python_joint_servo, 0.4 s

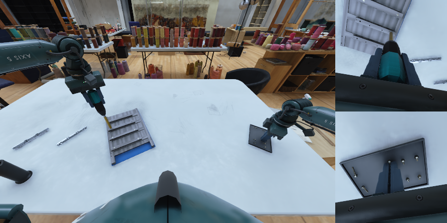R joints 68 74 -82 84 -95 76 135, 442 -486 15, 1 0 -100, -82 57 -1, 2. L joints 114 52 -111 90 -75 89 -110, 495 302 202, 0 0 -100, -57 82 0, 33. Torso joints 319. Base. Head 0 42. Camera 113 0 494, 74 0 -67, 0 -100 0
right.servo_j([1.183, 1.286, -1.429, 1.468, -1.659, 1.321, 2.365])
right.gripper.move(0.002)
left.servo_j([1.998, 0.905, -1.938, 1.578, -1.307, 1.549, -1.916])
left.gripper.move(0.033)
torso.move(0.319)
base.move(0.000, 0.000, 0.000)
head.move(0.001, 0.732)

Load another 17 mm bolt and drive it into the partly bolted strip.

right.servo_j([1.181, 1.285, -1.430, 1.466, -1.658, 1.317, 2.363])
right.gripper.move(0.000)
left.servo_j([1.999, 0.902, -1.938, 1.574, -1.304, 1.555, -1.916])
left.gripper.move(0.000)
